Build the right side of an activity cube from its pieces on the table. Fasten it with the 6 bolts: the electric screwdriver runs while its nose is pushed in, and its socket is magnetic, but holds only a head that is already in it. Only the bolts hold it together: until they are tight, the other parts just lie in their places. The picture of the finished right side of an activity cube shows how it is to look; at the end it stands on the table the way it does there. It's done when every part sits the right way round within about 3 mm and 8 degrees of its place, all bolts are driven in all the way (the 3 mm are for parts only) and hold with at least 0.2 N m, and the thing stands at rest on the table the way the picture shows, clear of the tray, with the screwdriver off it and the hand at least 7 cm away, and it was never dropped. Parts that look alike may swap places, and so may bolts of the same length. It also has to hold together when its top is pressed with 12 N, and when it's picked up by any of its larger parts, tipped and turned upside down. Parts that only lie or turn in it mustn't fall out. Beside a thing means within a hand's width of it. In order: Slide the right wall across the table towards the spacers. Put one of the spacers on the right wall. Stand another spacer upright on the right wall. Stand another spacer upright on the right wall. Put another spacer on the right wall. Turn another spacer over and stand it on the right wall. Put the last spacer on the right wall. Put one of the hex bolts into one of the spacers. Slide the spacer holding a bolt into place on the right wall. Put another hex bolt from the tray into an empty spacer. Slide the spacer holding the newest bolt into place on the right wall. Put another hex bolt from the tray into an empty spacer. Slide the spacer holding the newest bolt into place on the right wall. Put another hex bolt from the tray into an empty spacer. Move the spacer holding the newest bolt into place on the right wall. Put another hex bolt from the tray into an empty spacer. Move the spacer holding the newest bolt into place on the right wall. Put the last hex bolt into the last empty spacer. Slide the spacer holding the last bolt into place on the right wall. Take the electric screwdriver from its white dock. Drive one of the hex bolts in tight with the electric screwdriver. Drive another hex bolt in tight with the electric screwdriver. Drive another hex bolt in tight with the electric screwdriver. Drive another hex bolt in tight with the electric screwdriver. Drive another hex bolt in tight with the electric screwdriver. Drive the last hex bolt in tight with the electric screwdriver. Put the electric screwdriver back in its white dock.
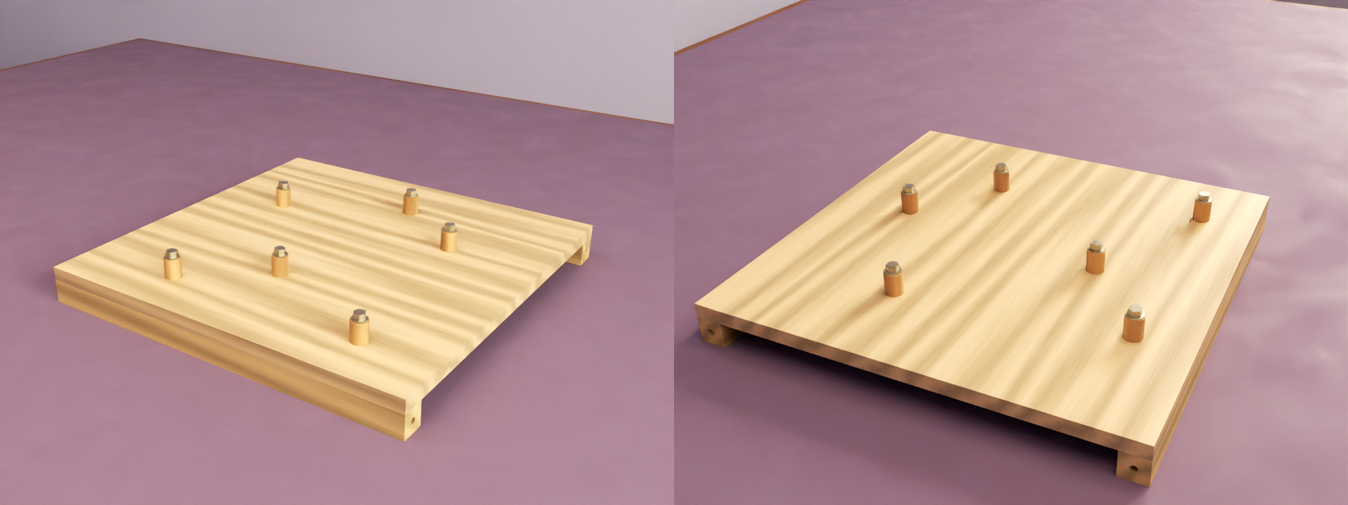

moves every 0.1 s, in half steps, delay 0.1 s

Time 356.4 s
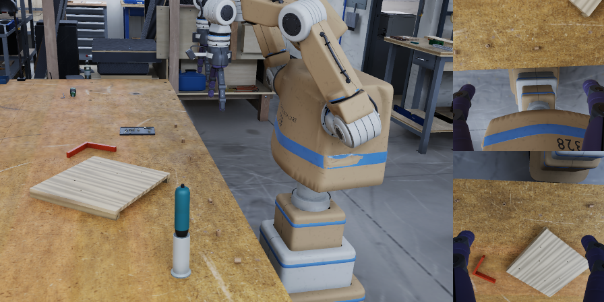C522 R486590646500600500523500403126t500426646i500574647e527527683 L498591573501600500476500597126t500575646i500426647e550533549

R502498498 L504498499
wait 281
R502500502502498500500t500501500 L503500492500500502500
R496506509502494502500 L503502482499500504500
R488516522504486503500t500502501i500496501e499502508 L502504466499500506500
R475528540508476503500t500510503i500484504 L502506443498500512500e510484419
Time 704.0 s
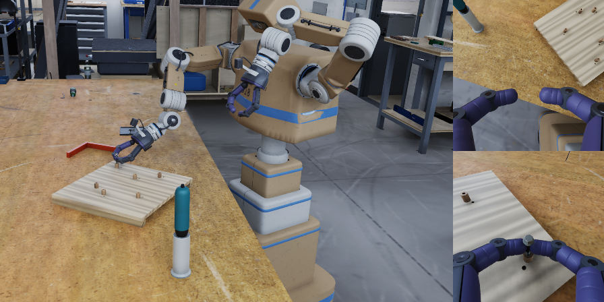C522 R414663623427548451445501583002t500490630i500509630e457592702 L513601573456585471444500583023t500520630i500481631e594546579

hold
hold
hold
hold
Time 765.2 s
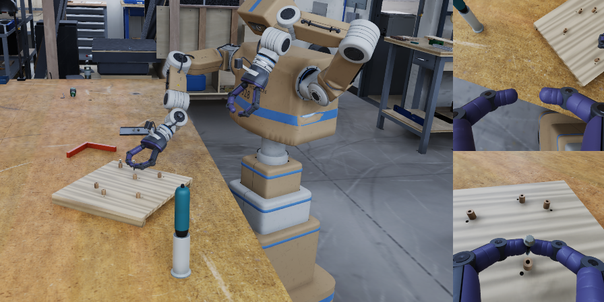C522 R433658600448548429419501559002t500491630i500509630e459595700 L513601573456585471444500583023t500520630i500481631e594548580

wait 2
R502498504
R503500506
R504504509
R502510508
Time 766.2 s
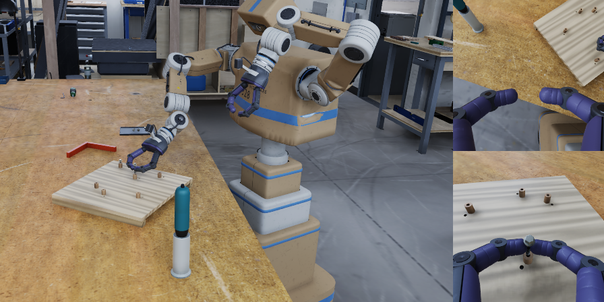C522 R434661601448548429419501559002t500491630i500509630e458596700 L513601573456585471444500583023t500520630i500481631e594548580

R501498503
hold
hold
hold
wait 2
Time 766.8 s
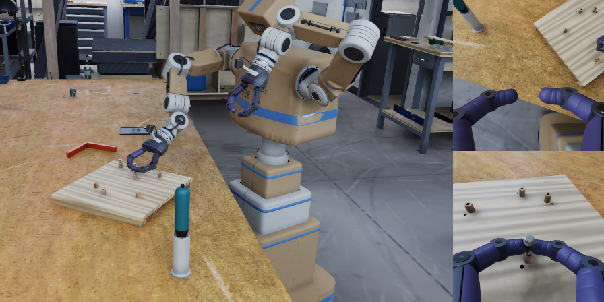C522 R434662601448548429419501559002t500491630i500509630e459596700 L513601573456585471444500583023t500520630i500481631e594548580

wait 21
R501500503
R499502502
R499504502
R499502502
hold
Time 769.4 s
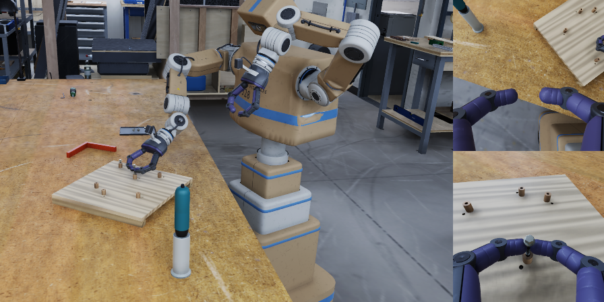C522 R433663601448548429419501559002t500491630i500509630e459597700 L513601573456585471444500583023t500520630i500481631e594548580

hold
hold
hold
hold
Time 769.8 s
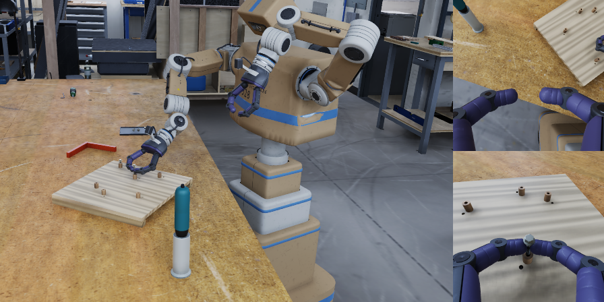C522 R433663601448548429419501559002t500491630i500509630e459597700 L513601573456585471444500583023t500520630i500481631e594548580

hold
hold
hold
hold
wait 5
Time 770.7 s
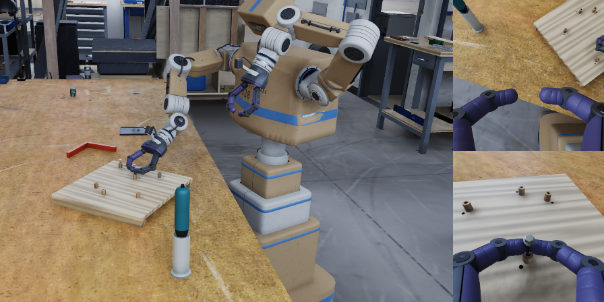C522 R433663601448548429419501559002t500491630i500509630e459597700 L513601573456585471444500583023t500520630i500481631e594548580

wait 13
R501494503
R501488503
R500484500
R498484499
R496490495
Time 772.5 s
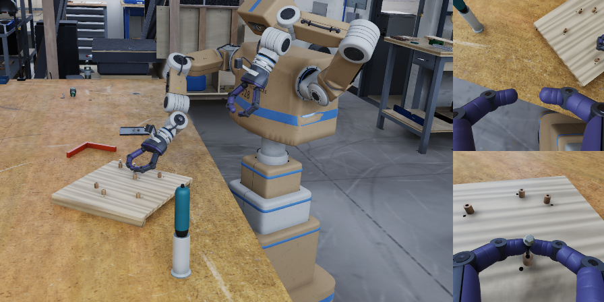C522 R433661601448548429419501559002t500490630i500509630e459596700 L513601573456585471444500583023t500520630i500481631e594548580

R496494495
hold
hold
R500496504
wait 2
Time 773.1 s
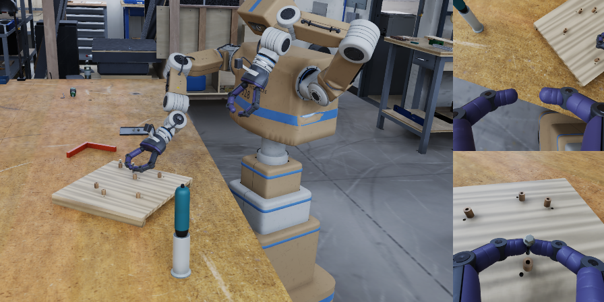C522 R432660600448548429419501559002t500490630i500509630e459596699 L513601573456585471444500583023t500520630i500481631e594548580

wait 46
R501500505
R504504509
R507504511
R507500511
R507498509
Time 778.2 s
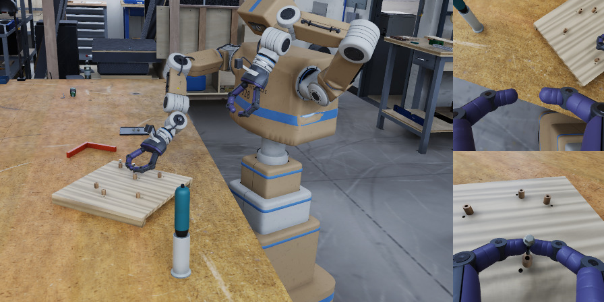C522 R433662601448548429419501559002t500490630i500509630e459596700 L513601573456585471444500583023t500520630i500481631e594548580

hold
hold
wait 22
R501498503
R501500503
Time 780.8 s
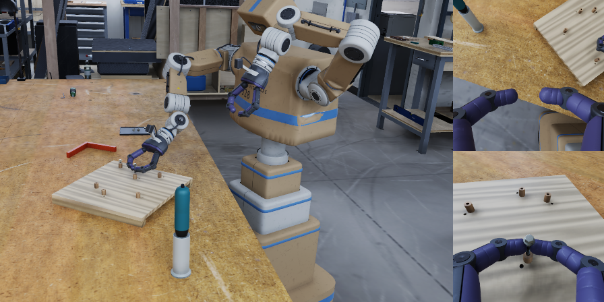C522 R434662602448548429419501559002t500490630i500509630e458596700 L513601573456585471444500583023t500520630i500481631e594548580

R501502503
R500502500
R500502500
hold
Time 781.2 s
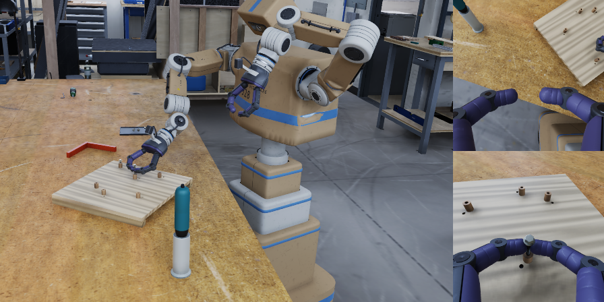C522 R434663601448548429419501559002t500490630i500509630e459597700 L513601573456585471444500583023t500520630i500481631e594548580

hold
hold
hold
hold
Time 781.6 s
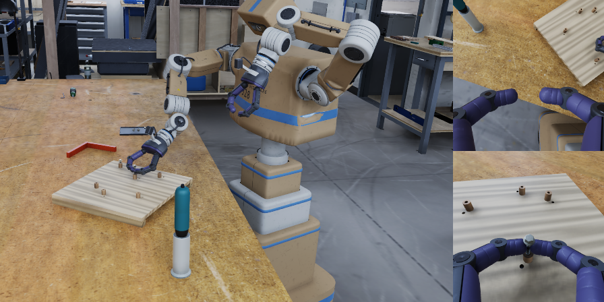C522 R434663601448548429419501559002t500490630i500509630e459597700 L513601573456585471444500583023t500520630i500481631e594548580

hold
hold
hold
hold
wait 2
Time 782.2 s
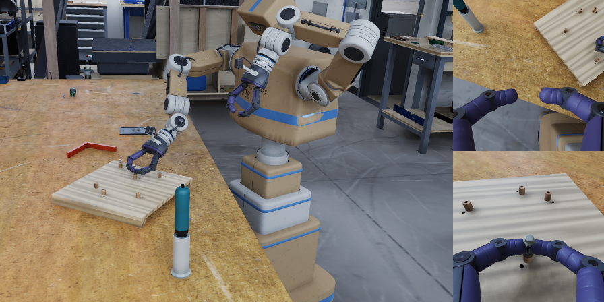C522 R434663601448548429419501559002t500490630i500509630e459597700 L513601573456585471444500583023t500520630i500481631e594548580

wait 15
R501500503
hold
hold
hold
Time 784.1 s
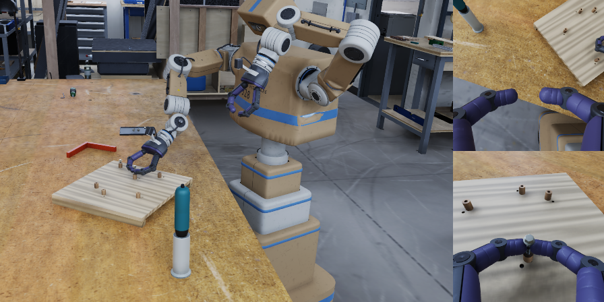C522 R434663601448548429419501559002t500490630i500509630e459598700 L513601573456585471444500583023t500520630i500481631e594548580

hold
hold
hold
hold
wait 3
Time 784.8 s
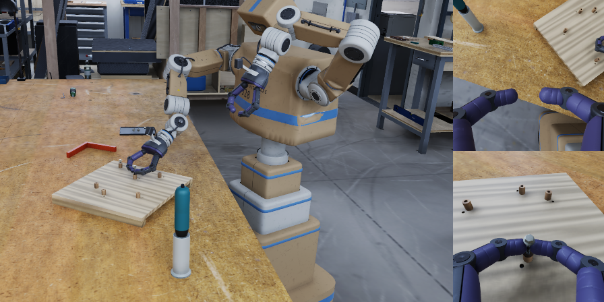C522 R434663601448548429419501559002t500490630i500509630e459598700 L513601573456585471444500583023t500520630i500481631e594548580

hold
hold
hold
hold
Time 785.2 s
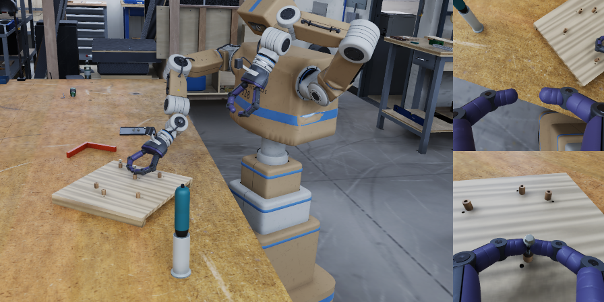C522 R434663601448548429419501559002t500490630i500509630e459598700 L513601573456585471444500583023t500520630i500481631e594548580

hold
hold
hold
hold
hold
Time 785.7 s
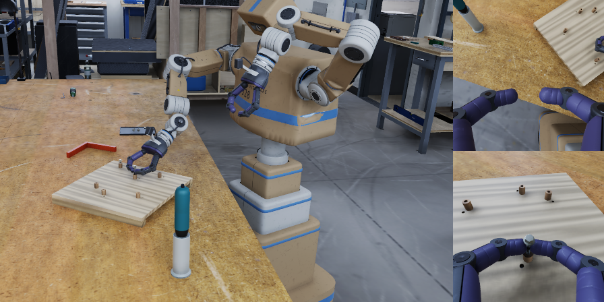C522 R434663601448548429419501559002t500490630i500509630e459598700 L513601573456585471444500583023t500520630i500481631e594548580

hold
hold
hold
hold
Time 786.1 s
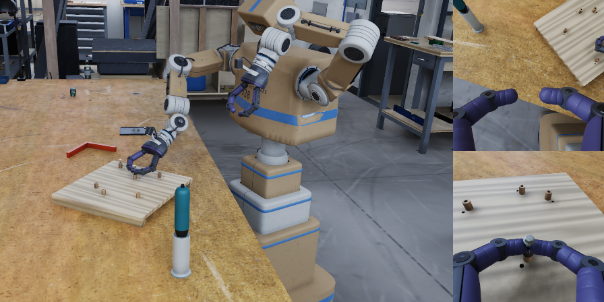C522 R434663601448548429419501559002t500490630i500509630e459598700 L513601573456585471444500583023t500520630i500481631e594548580

hold
hold
hold
R501500503
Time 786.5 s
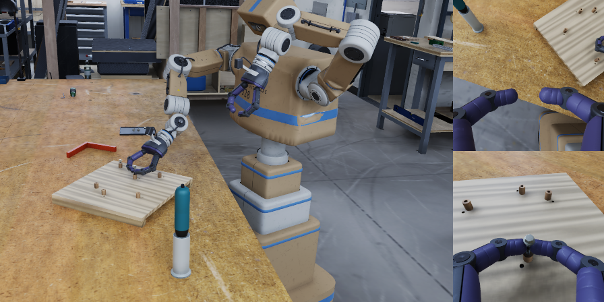C522 R434663601448548429419501559002t500490630i500509630e459598700 L513601573456585471444500583023t500520630i500481631e594548580

R501502503i500499499
Rt500501500
Rt500499500i500501500
Rt500496500i500503500
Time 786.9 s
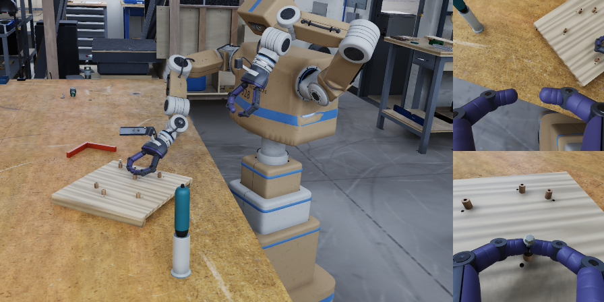C522 R434664601448548429419501559003t500490630i500510630e459598699 L513601573456585471444500583023t500520630i500481631e594548580

Rt500494500i500505500
Rt500491500i500509500
hold
hold
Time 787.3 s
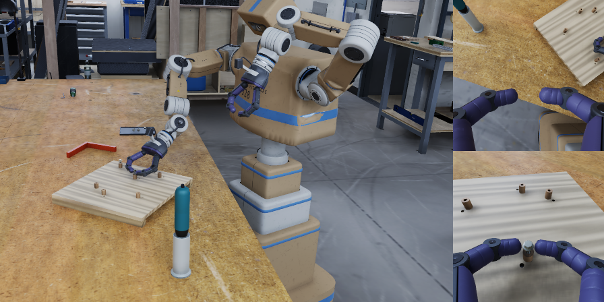C522 R434664601448548429419501559019t500481630i500517630e459598699 L513601573456585471444500583023t500520630i500481631e594548580

hold
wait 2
R500500504
R500504504
R501510503
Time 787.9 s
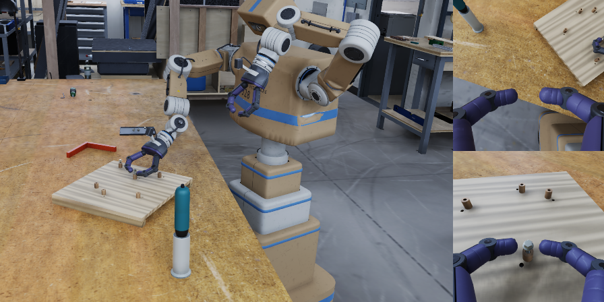C522 R433665601448548429419501559023t500480630i500519630e459599700 L513601573456585471444500583023t500520630i500481631e594548580

R502512501
R501510503
R501508503
hold
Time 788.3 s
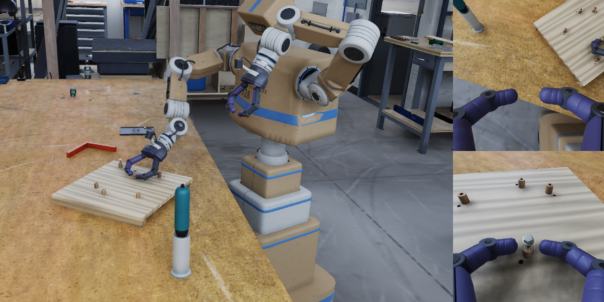C522 R433668601448548429419501559023t500480630i500519630e460601699 L513601573456585471444500583023t500520630i500481631e594548580

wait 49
Rt500502500i500499500
Rt500504499i500496499
hold
Ri500496499
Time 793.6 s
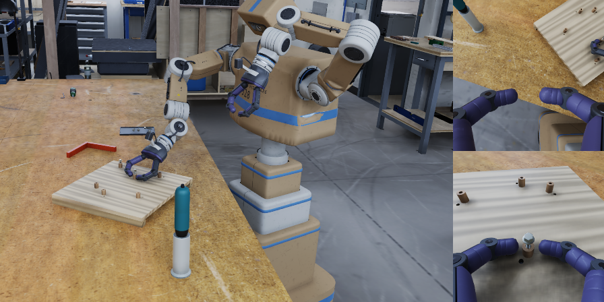C522 R433668601448548429419501559018t500483630i500517630e460601699 L513601573456585471444500583023t500520630i500481631e594548580

Rt500502499
Ri500498499
Rt500502500i500498499
hold
hold
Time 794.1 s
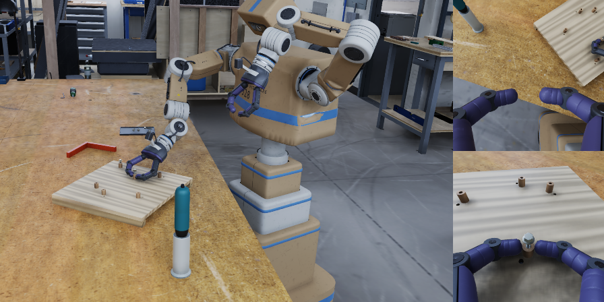C522 R433668601448548429419501559012t500485629i500514629e460601699 L513601573456585471444500583023t500520630i500481631e594548580

Rt500501500i500498500
hold
Rt500502500
R500494504i500498500
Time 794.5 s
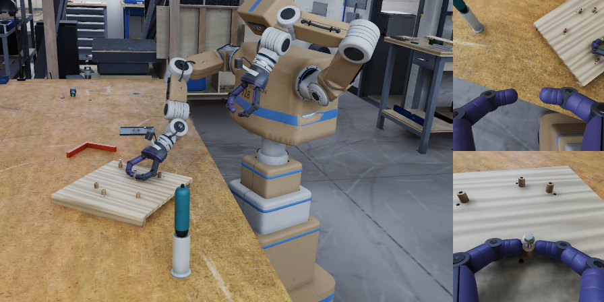C522 R433668601448548429419501559011t500486629i500513629e460601699 L513601573456585471444500583023t500520630i500481631e594548580

R500490504
R501484503t500502499i500497499
R501480503
R504482505
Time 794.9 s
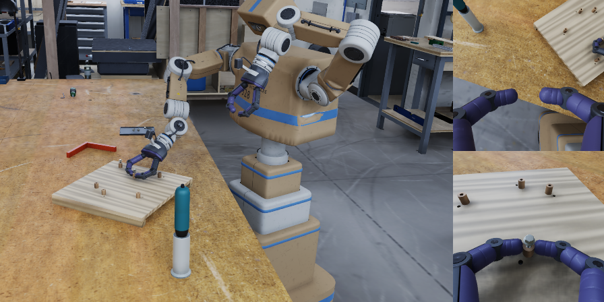C522 R433666601448548429419501559010t500487629i500513630e459599699 L513601573456585471444500583023t500520630i500481631e594548580

R510486506
R512492507
R514496508
R512500507
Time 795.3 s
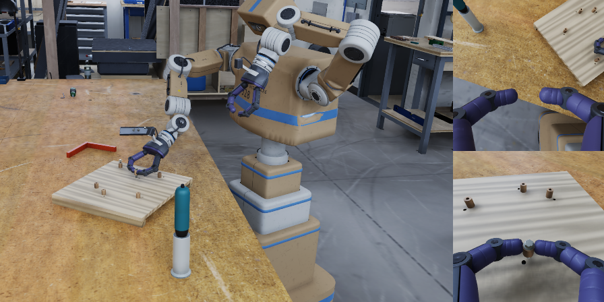C522 R435664602448548429419501559010t500487629i500513630e459598700 L513601573456585471444500583023t500520630i500481631e594548580

R507504504
R503510502
R501512503
R500510504
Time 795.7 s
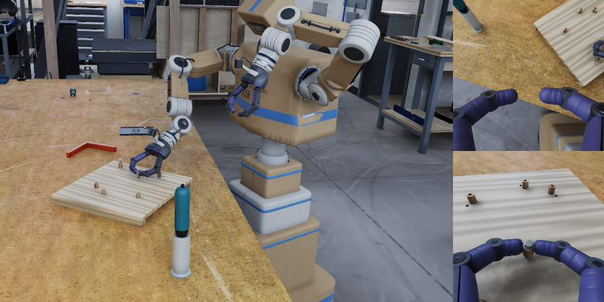C522 R436666602448548429419501559010t500487629i500513630e460599699 L513601573456585471444500583023t500520630i500481631e594548580

R500506504
R501502503t500501500i500498500
R501500503t500499500i500499500
Rt500498500i500502500
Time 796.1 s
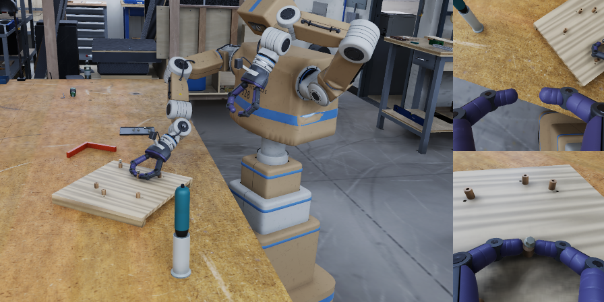C522 R436668602448548429419501559010t500487630i500513630e460600699 L513601573456585471444500583023t500520630i500481631e594548580

Rt500496500i500505500
Rt500495500i500506500
Rt500496500
hold
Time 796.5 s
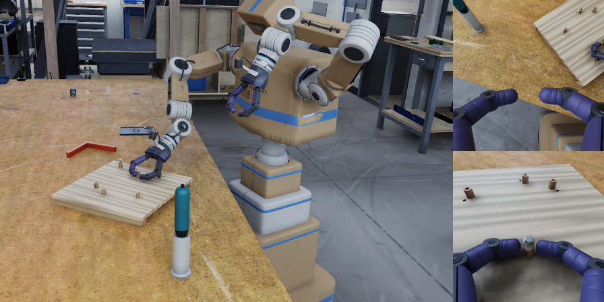C522 R436668602448548429419501559019t500482630i500517630e460600699 L513601573456585471444500583023t500520630i500481631e594548580

Ri500501501
Ri500501501
Rt500499501
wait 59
R501490503
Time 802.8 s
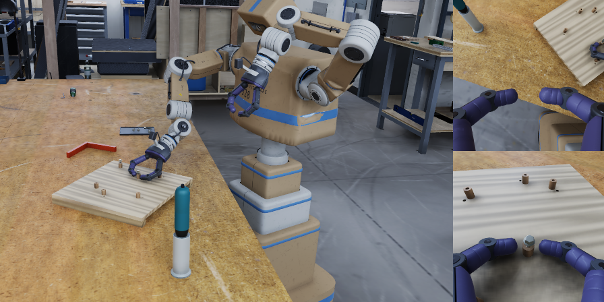C522 R436668602448548429419501559023t500480630i500519631e460600699 L513601573456585471444500583023t500520630i500481631e594548580

R501482503
R501474503
R500466504
R498456511501502498500
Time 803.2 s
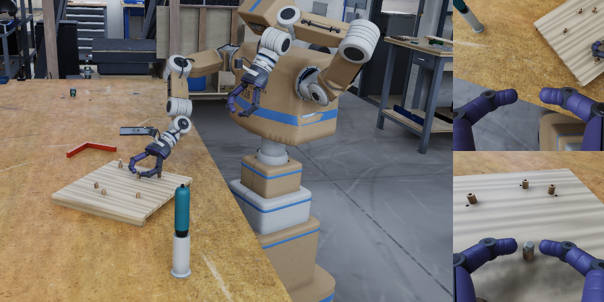C522 R436664602448548429419501559023t500480630i500519631e459597700 L513601573456585471444500583023t500520630i500481631e594548580

R500450521501504494500t500501500
R496462542503506488500
R496482562502508480500i500499500
R493494584504512473500
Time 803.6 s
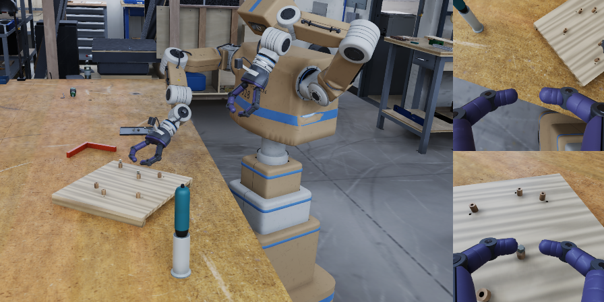C522 R436657610450553432422506562022t500480630i500519631e453591706 L513601573456585471444500583023t500520630i500481631e594548580

R490498596505516468500
R489500602505518468500t500501500
R491500603507518469500t500500499
R490500601508520470500t500502499i500496499
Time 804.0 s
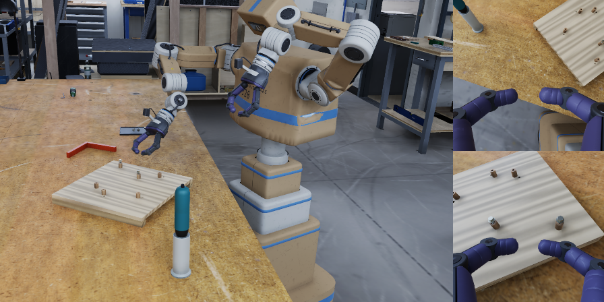C522 R434657631455565439433521571021t500481630i500518631e444588721 L513601573456585471444500583023t500520630i500481631e594548580

R490500601509520468500t500500499i500499500
R489502602509522468500t500502499i500497498
R490500605508522470500t500499500i500500501
R491500603510522471500t500501500i500497499
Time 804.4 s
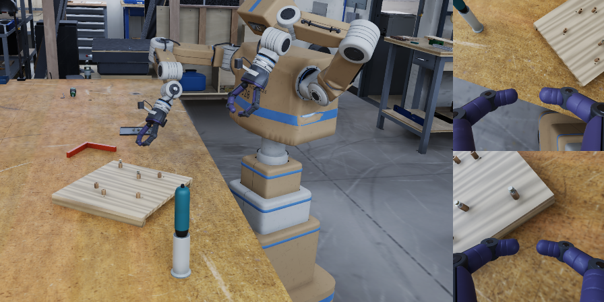C522 R432658652462577449450529581017t500482629i500516630e439586736 L513601573456585471444500583023t500520630i500481631e594548580

R491500603510524471500t500503499i500495498
R491502603512526472500t500505498i500493496
R491502606512526472500t500499501i500501501e499486569
R491506606513526473500t500499502i500504503
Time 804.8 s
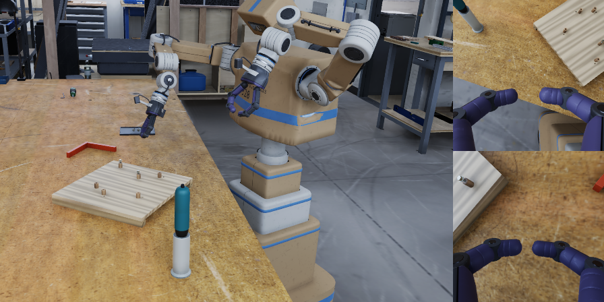C522 R430658673470586460470532590009t500485628i500511628e437583752 L512601573456585471444500583023t500520630i500481631e594548580

R493510603512526475500t500499502i500504503
R492510602514526476500
R492514604514526476500t500501500
R492516604516528477500t500501500
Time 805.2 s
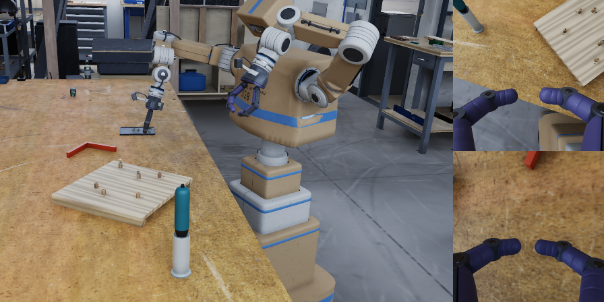C522 R428661695479594472493527596014t500484630i500515631e438584766 L512601573456585471444500583023t500520630i500481631e594549580

R492514602515528479500t500501500i500499500e512496551
R490512601516528481500t500501500e514486548
R491512603516528481500e516484544
R492516602517528482500t500501500e516486537 Le496506500
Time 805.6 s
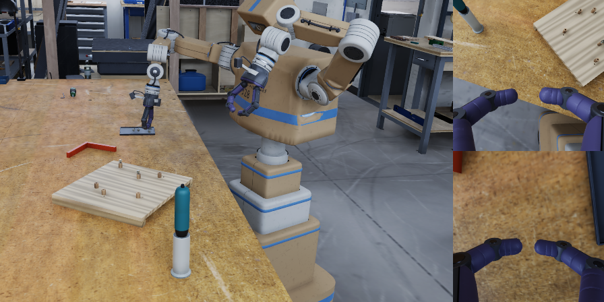C522 R426665717489598485516516597012t500485630i500514631e442582778 L512601573456585471444500583023t500520630i500481631e594547580

R491512599516528484500t500499500
R493512600516526484500t500502499i500496498
R494510598514522487500t500501500i500499500
R492512593511516493500
